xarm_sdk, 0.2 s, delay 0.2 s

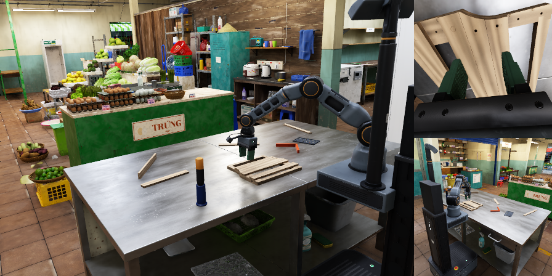R 524 307 854, 1 5 -100, 100 -4 0, 52. Base. Camera -687 1337 1415, 80 -53 -28, -56 -83 -4
arm.set_servo_cartesian([523.9, 307.1, 853.6, 179.7, -3.1, 87.9])
arm.set_gripper_position(471)
base.move(0.0, 0.0, 0.0)

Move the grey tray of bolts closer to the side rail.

arm.set_servo_cartesian([548.2, 212.7, 851.7, 180.0, -8.4, 77.5])
arm.set_gripper_position(565)
base.move(0.2, 0.0, 0.0)
